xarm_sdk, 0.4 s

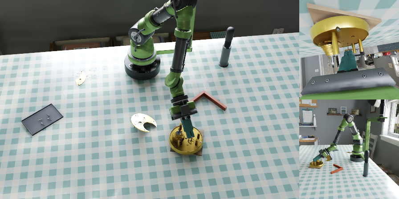R 454 141 825, 83 19 -53, -21 98 2, 2. Camera 1229 -98 1974, -64 7 -76, 11 99 0
arm.set_servo_cartesian([453.7, 140.6, 824.8, 177.7, 57.8, -170.0])
arm.set_gripper_position(16)

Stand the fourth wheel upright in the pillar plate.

arm.set_servo_cartesian([453.0, 142.0, 821.5, 177.8, 57.0, -169.9])
arm.set_gripper_position(4)
